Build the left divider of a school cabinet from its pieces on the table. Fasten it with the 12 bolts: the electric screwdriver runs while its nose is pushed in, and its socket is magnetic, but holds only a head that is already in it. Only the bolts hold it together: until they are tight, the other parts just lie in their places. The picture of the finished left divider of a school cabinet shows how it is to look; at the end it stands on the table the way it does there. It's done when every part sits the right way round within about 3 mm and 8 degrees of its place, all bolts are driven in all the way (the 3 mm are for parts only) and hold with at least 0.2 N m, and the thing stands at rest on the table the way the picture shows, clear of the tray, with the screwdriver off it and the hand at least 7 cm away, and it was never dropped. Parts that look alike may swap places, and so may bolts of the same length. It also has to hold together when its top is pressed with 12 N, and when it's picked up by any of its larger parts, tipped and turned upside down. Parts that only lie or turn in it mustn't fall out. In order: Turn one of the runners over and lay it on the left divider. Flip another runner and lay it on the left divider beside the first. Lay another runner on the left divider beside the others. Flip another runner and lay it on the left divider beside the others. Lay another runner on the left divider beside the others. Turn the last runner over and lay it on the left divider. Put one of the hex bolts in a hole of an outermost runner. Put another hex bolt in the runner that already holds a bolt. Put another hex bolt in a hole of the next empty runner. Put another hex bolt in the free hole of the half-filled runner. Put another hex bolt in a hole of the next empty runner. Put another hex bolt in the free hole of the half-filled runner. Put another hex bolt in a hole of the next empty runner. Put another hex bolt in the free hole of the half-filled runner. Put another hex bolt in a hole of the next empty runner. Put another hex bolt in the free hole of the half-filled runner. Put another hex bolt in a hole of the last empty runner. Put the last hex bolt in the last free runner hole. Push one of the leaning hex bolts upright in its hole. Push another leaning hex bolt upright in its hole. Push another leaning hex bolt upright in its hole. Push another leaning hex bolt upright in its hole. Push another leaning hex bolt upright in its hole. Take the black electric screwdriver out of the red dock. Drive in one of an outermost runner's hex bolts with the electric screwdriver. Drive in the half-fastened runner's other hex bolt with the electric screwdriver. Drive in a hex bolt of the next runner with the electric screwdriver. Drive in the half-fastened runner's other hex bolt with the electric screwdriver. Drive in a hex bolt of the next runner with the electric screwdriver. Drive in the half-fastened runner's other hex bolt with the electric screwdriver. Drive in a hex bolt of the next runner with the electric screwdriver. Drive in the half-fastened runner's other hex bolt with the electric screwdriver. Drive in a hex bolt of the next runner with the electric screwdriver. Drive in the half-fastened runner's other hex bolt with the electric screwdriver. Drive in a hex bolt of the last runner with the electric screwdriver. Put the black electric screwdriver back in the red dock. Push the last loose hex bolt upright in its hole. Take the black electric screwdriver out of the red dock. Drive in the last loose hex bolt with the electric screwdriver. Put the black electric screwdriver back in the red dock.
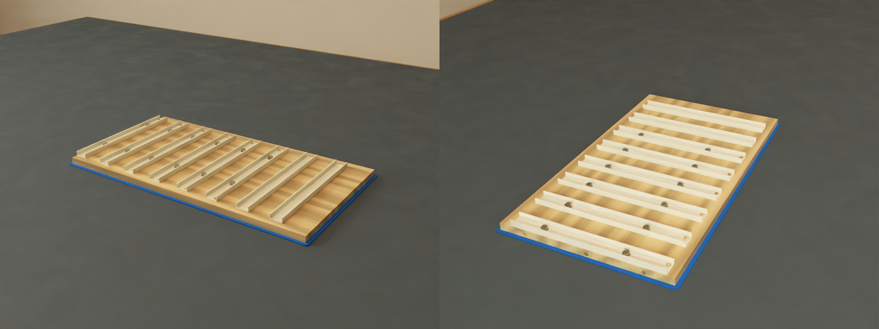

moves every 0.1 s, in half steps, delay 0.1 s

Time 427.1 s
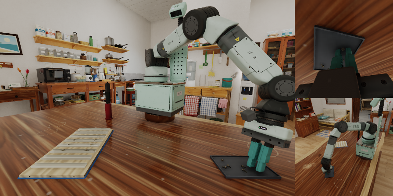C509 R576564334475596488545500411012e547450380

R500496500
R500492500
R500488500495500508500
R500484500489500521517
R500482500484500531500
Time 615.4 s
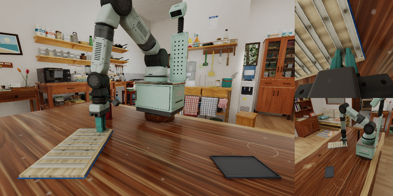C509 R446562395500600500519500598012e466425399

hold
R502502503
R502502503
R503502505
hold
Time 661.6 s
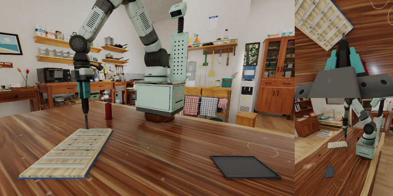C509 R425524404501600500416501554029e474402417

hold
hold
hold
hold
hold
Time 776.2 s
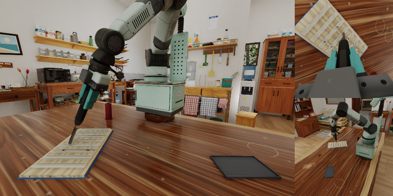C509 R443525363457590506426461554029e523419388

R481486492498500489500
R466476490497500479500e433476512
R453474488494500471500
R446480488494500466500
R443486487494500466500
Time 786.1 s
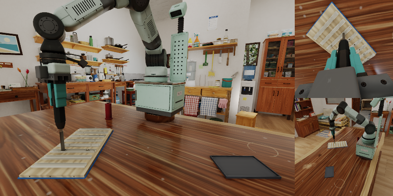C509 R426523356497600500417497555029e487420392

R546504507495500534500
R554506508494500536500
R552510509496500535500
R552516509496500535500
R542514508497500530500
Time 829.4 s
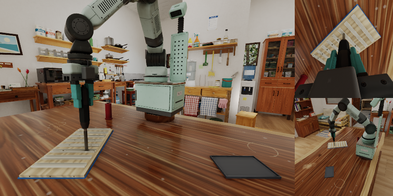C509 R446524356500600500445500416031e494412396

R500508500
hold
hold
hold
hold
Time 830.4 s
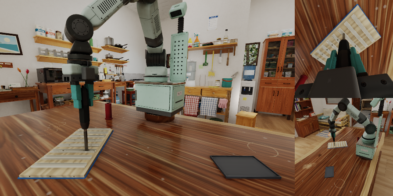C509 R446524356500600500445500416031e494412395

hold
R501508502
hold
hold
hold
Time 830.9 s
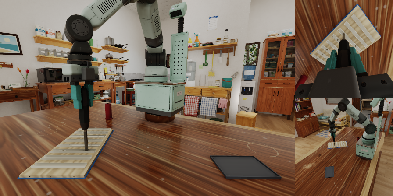C509 R446524356500600500445500416031e494412395

hold
hold
hold
hold
hold
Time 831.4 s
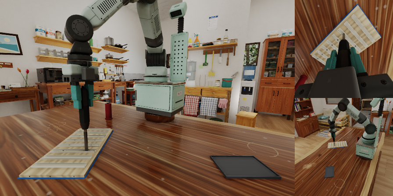C509 R446524356500600500445500416031e494412395

hold
hold
hold
hold
hold
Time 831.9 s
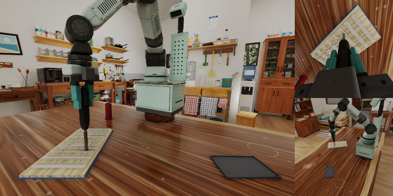C509 R446524356500600500446500416030e494412395

R500508500
R500506500
hold
hold
R501506502500500500500
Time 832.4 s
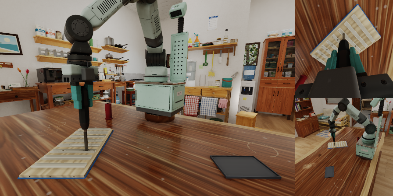C509 R446524356500600500446500416029e494412395

hold
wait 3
R497502499501500497500
R491500501499500494500
R477502504497500483500
R460506508494500471500
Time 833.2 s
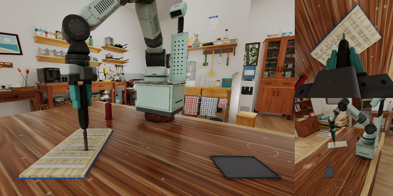C509 R444524357504600499446501416028e492413396

R450510509494502464500
R449514508494502464500
R450520509494500464500
R452522510494500464500
R469514507496500477500
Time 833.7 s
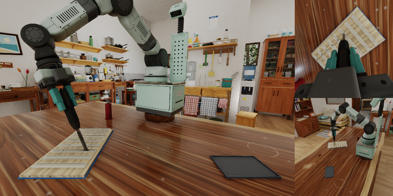C509 R431526359538592494448516416029e467424399

R490504503
R499494498
R499488498
R499488498
hold
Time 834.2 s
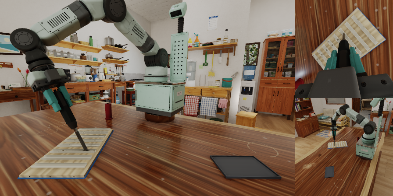C509 R428526359543590493449518416029e460429401

hold
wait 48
R500496500
R501488502e507496496
R501478506
R502462520501504502500
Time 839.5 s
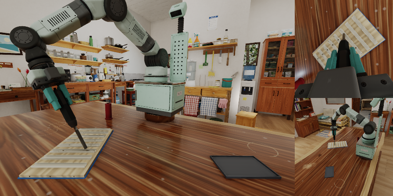C509 R429524359543590493449518416029e461429400

R500450539502506503500
R503444559501508506500
R503444575502512511500
R506446587503514512500
R509448597504514511500
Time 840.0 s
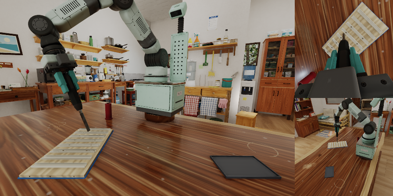C509 R429510376535593490440514421029e469409411

R511454600504514511500e546432554
R510458602505516513500
R512460605505516513500
R511460608505516513500
R510460610505516513500
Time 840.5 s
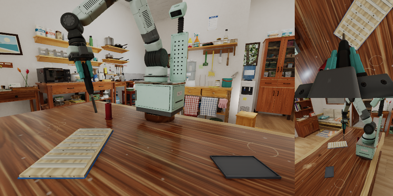C509 R432500402523597490429510430029e479395424

R510464606507516512500
R510470606507518512500
R510476610508518514500
R509482611510518513500
R507488612509518511500
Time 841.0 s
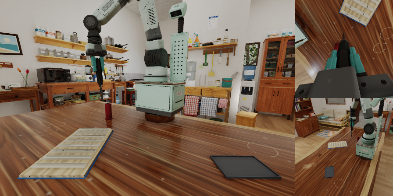C509 R435492434508599494417503445029e494383447

R510496602508516509500
R511504584508514509500
R508512560507510508500
R506518536505506504500
R503518517
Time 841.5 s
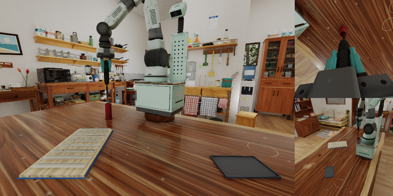C509 R438494453501600499411500454029e498381456

R498512504
R497506499
hold
R500498500
hold
hold
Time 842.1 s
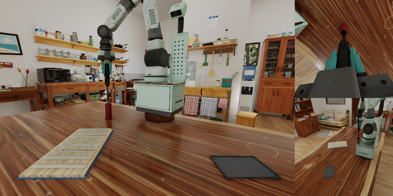C509 R438496454500600499411500455029e497381454

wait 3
R502500499
R502504499
R502512499
R500522500
R502534499e470510466
R500544500
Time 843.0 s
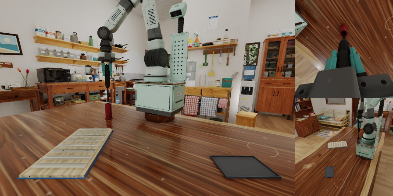C509 R438500454500600499411500454029e493382450

R500554500
R500560500
R500560500
R500560500
R500550500
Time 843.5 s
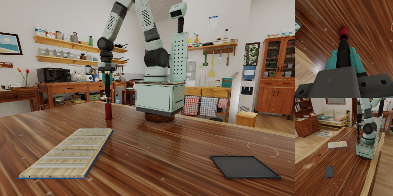C509 R438514454500600499411500454029e482387443

R499542498
R499528498
R500518500
R499508498
R500506496
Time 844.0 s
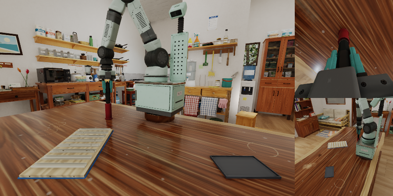C509 R438524454500600500411500455029e471392442

hold
hold
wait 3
R500506496497500499527
hold
hold
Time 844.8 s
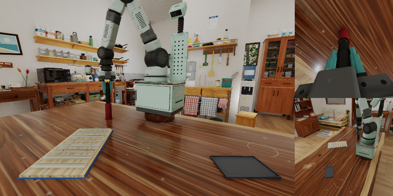C509 R438525454501600501411501455029e471393441

hold
hold
R500498500498500501500
hold
R498490501
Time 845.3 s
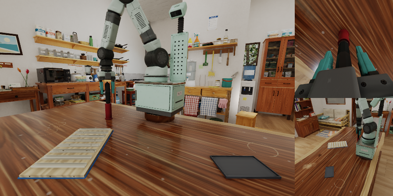C509 R438525453501600499411500455056e470393442

R498478501
R500460500
R503446501
R503436501
R500434500
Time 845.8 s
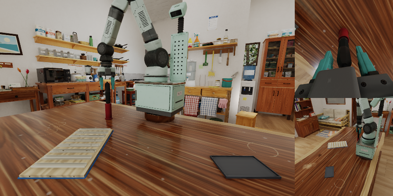C509 R438516453501600499411500455056e482387444

R499434498e561476520
R499440498
R499452498
R498468501
R500484500
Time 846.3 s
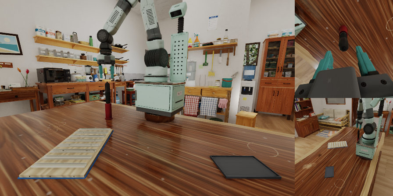C509 R438500453500600499411500455056e494382450

hold
hold
hold
hold
hold
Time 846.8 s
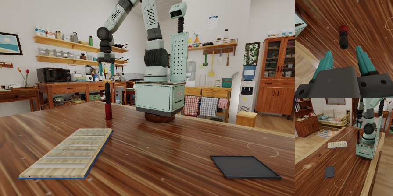C509 R438499453501600499411500455056e495382451

hold
hold
hold
hold
hold
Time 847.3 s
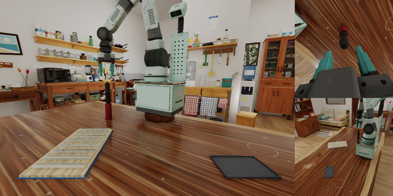C509 R438499453501600499411500455056e495382451

done
